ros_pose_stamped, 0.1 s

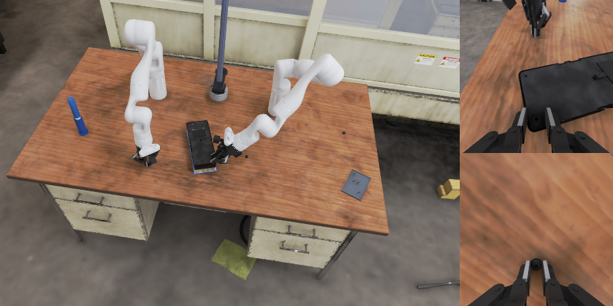R 538 -248 788, 0 0 -100, 64 -77 0, 15. L 508 65 853, 5 -64 -76, -100 -9 0, 26. Camera 1488 197 2151, -62 -4 -79, -14 99 5
right_pose: {position: {x: 0.5385, y: -0.2479, z: 0.7878}, orientation: {x: 0.939, y: 0.343, z: 0.000, w: 0.000}}
right_gripper: {position: 0.0152}
left_pose: {position: {x: 0.5076, y: 0.0648, z: 0.8529}, orientation: {x: 0.693, y: -0.634, z: 0.253, w: 0.234}}
left_gripper: {position: 0.0261}

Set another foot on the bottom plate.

right_pose: {position: {x: 0.5384, y: -0.2473, z: 0.7897}, orientation: {x: 0.939, y: 0.343, z: 0.000, w: 0.000}}
right_gripper: {position: 0.0099}
left_pose: {position: {x: 0.5075, y: 0.0653, z: 0.8544}, orientation: {x: 0.693, y: -0.633, z: 0.253, w: 0.234}}
